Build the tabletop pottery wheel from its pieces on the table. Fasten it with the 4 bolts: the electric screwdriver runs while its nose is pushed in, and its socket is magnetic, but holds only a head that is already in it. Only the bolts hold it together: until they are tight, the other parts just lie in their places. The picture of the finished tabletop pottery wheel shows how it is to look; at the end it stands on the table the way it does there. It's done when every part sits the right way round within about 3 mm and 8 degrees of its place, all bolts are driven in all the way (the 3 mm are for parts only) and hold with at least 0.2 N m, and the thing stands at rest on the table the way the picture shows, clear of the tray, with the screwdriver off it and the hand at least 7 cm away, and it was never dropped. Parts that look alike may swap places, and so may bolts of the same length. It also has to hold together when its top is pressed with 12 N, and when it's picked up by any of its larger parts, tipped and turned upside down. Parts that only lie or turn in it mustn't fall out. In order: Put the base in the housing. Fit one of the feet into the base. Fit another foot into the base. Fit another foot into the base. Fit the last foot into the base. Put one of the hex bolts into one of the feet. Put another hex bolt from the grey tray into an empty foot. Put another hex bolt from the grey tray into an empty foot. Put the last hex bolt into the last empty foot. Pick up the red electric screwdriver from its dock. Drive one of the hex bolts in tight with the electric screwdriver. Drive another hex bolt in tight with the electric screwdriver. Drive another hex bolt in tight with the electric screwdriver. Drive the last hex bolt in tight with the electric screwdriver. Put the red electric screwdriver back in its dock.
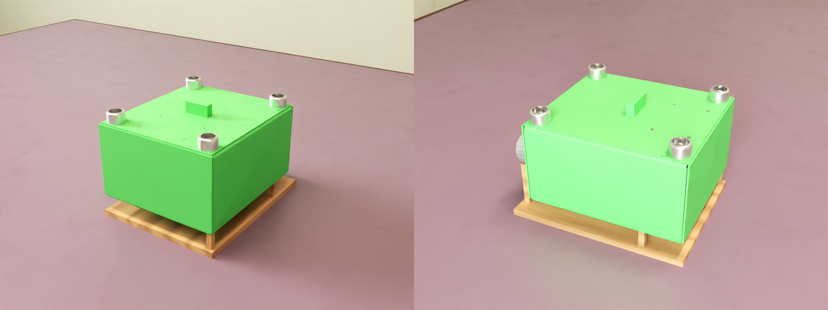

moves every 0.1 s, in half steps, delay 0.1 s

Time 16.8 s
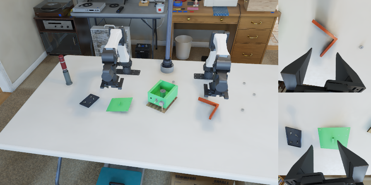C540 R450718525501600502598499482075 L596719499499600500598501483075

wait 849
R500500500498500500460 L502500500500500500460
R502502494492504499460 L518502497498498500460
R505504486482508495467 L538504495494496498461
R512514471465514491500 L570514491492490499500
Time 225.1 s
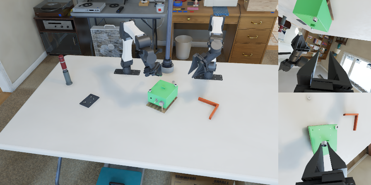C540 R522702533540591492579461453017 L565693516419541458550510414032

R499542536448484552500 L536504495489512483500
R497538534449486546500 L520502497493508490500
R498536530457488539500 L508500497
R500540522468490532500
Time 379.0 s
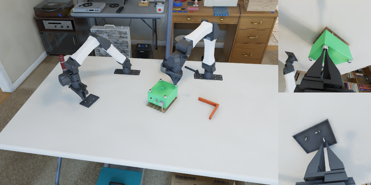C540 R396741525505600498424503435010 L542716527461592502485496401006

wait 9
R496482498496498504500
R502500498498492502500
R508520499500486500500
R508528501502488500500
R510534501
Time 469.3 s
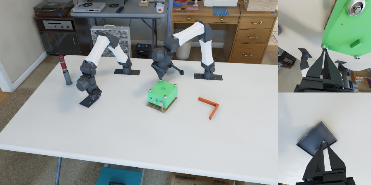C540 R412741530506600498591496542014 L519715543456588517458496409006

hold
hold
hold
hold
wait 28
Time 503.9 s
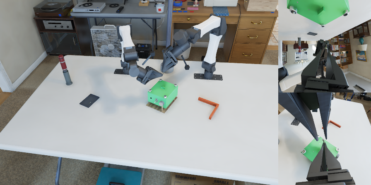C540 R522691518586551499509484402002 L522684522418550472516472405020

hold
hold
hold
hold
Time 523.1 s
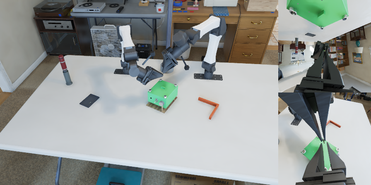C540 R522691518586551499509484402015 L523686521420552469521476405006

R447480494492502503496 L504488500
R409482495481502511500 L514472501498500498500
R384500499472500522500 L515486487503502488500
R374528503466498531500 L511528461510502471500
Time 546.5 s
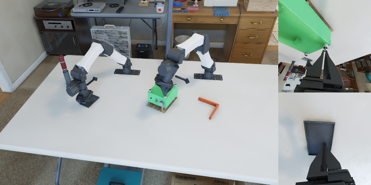C540 R408743524506600500594494466002 L523713500454589492508495400006

R498480494492456505500 L498520500504500496500
R500488500494456502500 L498520500
R502494502496456500500
R502496504496456500500
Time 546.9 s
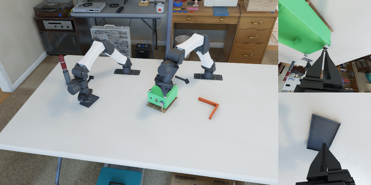C540 R407741523505600498599495490002 L523714501455589493508496400006

R502496502496456502500
R502494502496456502500
R500492498494456502500
R498492498494456502500
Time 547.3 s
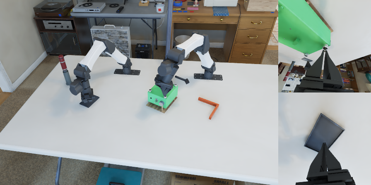C540 R407742524506600499599495516002 L523714500455589493508496400006

R498492500494456502500
R498494500496456502500
R500496502496458500500 L500516500
R500500502496462500500
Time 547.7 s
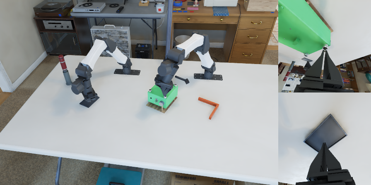C540 R406742524505600498592496540002 L523714500455589492508496400006

R504516504498474500500
R506532506502484500500
R506526504
R502514502500498500515
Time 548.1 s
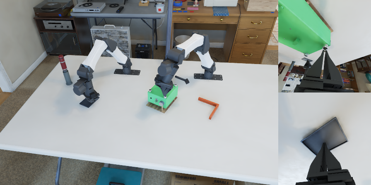C540 R407745525506600500585495552002 L523714500455589493508496400006

R502514502500500498509
R493514492498498502500
hold
R491510493
R487490491496504504504
R485468491494510506500
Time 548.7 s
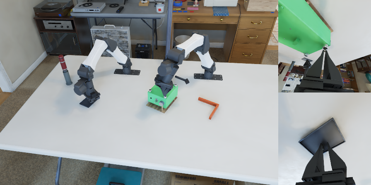C540 R407745527507600501585493552016 L523714500455589493508496400006

R487472493496530504500
R490486497502550502500
R492494497504568500500
R494500496506576500500
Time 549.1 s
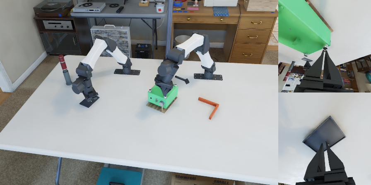C540 R406741526506600499594495535010 L523714500455589493508496400006

R496504500506580500500
R496506500508582499500
R496506498508582499500
R494504496506582500500
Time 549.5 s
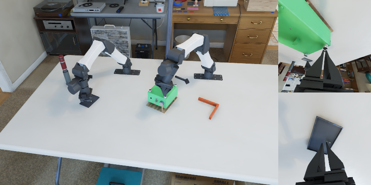C540 R406741525506600499599494489010 L523714500455589493508496400006

R494502498506580500500
R492502499506582500500
R492496497504582502500
R490490497500582502500
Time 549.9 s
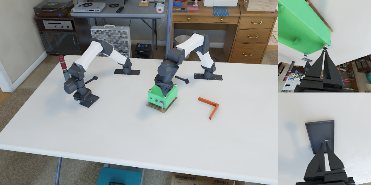C540 R406741524506600499583495444010 L523714500455589493508496400006

R492490497500582502500
R492490499500582502500
R494490500502580502500
R492488501502582500500
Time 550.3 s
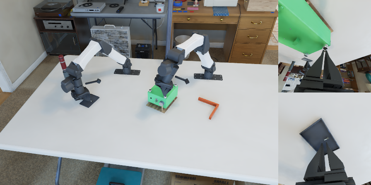C540 R405741524505600498548496412010 L523714500455589493508496400006

R492488499502582502500
R492490501502582502500
R492492503502580502500
R492494503500580500500
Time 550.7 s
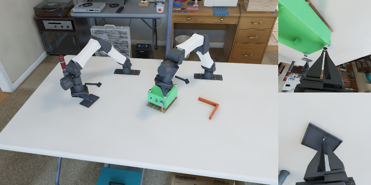C540 R405740524505600498502498400010 L523714500455589493508496400006

R492494503500582500500
R494494502502582500500
R494492502502582500500
R496492502502580500500
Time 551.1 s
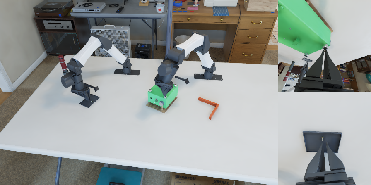C540 R404741524505600498456500410010 L523714500455589493508496400006

R498492502502574500500
R500492500500566500500
R502494498500554502500
R504494498500540502500
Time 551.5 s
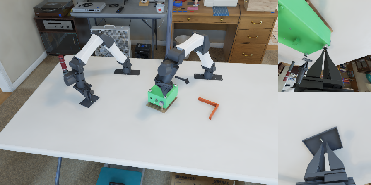C540 R404740524505600498423502436010 L523714500455589493508496400006

R502494498500524502500
R504494498
L498516500
hold
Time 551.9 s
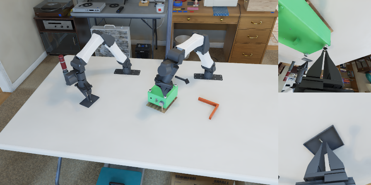C540 R404741524504600498415503448010 L523714501455589493508496400006

R502492498
R502492498498500502500
hold
hold
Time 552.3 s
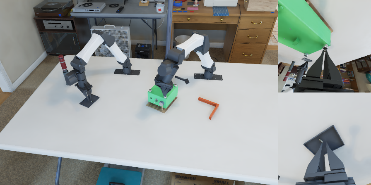C540 R404741524505600498415503448010 L523714501455589493508496400006

hold
hold
hold
hold
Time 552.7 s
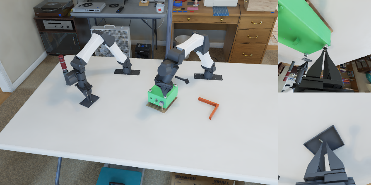C540 R404741524505600498415503448010 L523714501455589493508496400006

hold
hold
hold
hold
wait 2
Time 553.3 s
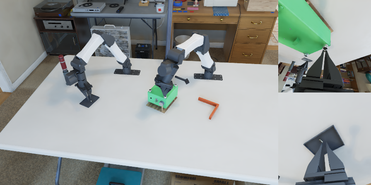C540 R404741524505600498415503448010 L523714501455589493508496400006

hold
hold
hold
hold
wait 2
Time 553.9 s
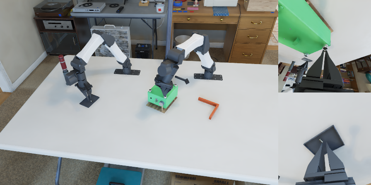C540 R404741524505600498415503448010 L523714501455589493508496400006

hold
hold
hold
hold
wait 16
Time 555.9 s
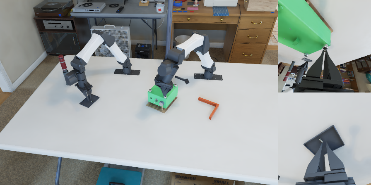C540 R404741524505600498415503448010 L523714501455589493508496400006

hold
hold
hold
hold
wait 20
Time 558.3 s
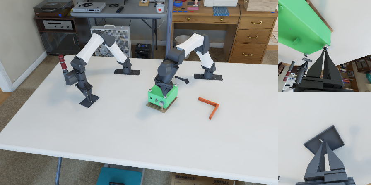C540 R404741524505600498415503448010 L523714501455589493508496400006

hold
hold
hold
hold
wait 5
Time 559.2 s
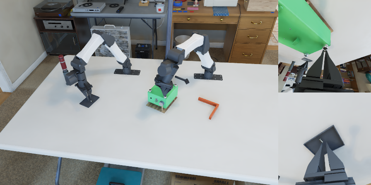C540 R404741524505600498415503448010 L523714501455589493508496400006

hold
hold
hold
hold
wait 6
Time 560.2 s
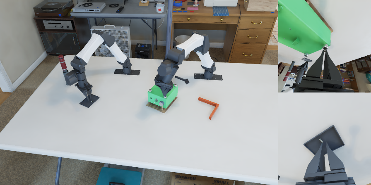C540 R405741524505600498415503448010 L523714501455589493508496400006

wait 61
L500514500502500498500
R498498498498496500500 L502502502500498500500
R496504496498488500500 L502488502498496500500
R498506496496482500500 L502484502498494502500
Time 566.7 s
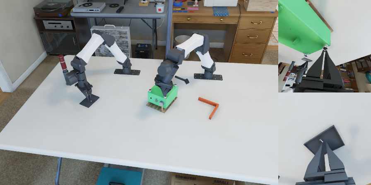C540 R404741524505600498416503446010 L523714501455589492508496400006

R498508496496478500500 L504484500498494502500
R498510496496476500500 L502496502500496500500
R498510498498476500500 L502510502502498498500
R500510498498476500500 L502514500502498496500
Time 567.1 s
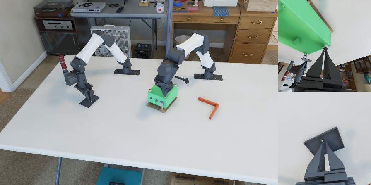C540 R405742524505600497424502435010 L523715500455589492510496401006

R500510496498476500500 L500514502
R502518500498482500500 L500514500
R502526502500488498500
R504530506502494498500
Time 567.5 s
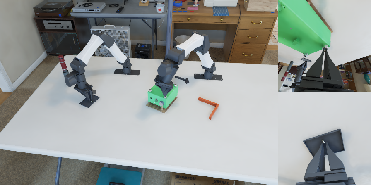C540 R405742524504600497431501427010 L523715501455589492510496401006

R507532510506496496500
R507528512
R507524510506498496490
L498514500
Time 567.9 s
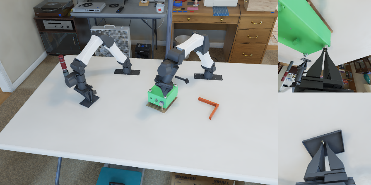C540 R405744525504600497433501426010 L523715501455589492510496401006

hold
hold
L498512500502500498500
hold
hold
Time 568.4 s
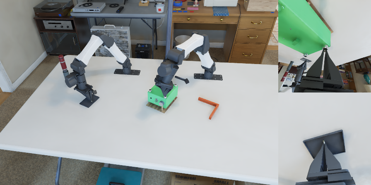C540 R406744525505600498433502426002 L523715501456589492510496401006

L498510500
hold
hold
hold
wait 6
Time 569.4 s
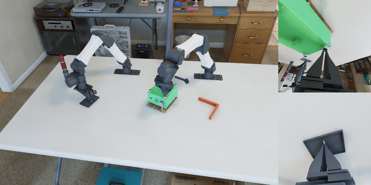C540 R406744525505600498433502426002 L523715501456589492510496401006

hold
hold
hold
hold
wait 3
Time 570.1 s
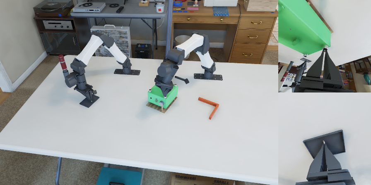C540 R406744525505600498433502426002 L523715501456589492510496401006

hold
hold
hold
hold
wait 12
